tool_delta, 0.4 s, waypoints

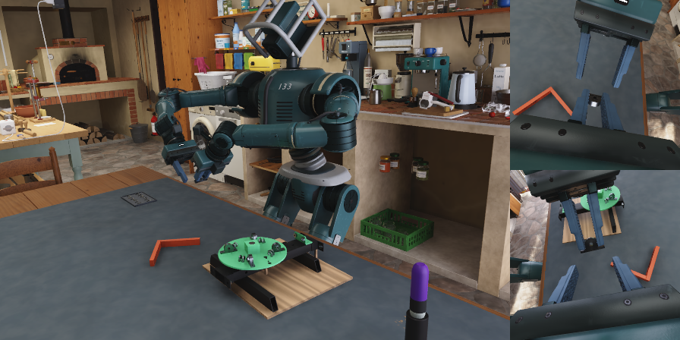R -210 382 1296, 47 68 -57, -78 1 -63, 60. L -180 372 1257, -44 70 56, 77 -2 64, 21. Base. Camera 584, -1 28 96, 100 5 0

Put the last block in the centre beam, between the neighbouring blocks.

R453493431500464500500 L409479425506472459479 B500500500
